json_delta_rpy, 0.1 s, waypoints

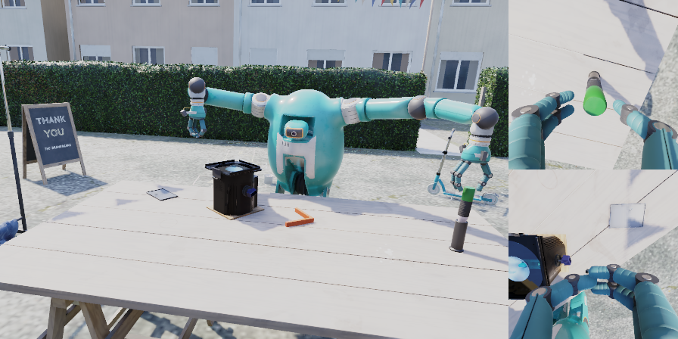R 393 -390 298, 0 0 -100, -35 -94 0, 0, tips 0 -4 128, 12 3 129, -12 4 130. L 394 711 238, -1 -3 -100, -45 89 -2, 55, tips 0 37 145, 12 -35 146, -12 -35 146. Base. Camera 1754 517 587, -88 -40 -26, -42 91 3

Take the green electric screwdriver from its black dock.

{"right": {"position": {"x": 0.3, "y": -0.1, "z": 0.6}, "rotation": {"roll": 0.3, "pitch": -0.1, "yaw": 0.4}, "thumb": {"thumb_x": 0.0, "thumb_y": 1.7, "thumb_z": -1.9}, "index": {"index_x": 0.0, "index_y": -1.5, "index_z": -1.0}, "middle": {"middle_x": 0.0, "middle_y": -2.2, "middle_z": -1.4}}, "left": {"position": {"x": -0.6, "y": -0.8, "z": -45.8}, "rotation": {"roll": 1.5, "pitch": -0.3, "yaw": 0.1}, "thumb": {"thumb_x": 0.0, "thumb_y": 0.2, "thumb_z": 0.0}}, "base": {"forward": -0.2, "left": 0.4, "turn_left": 0.0}}
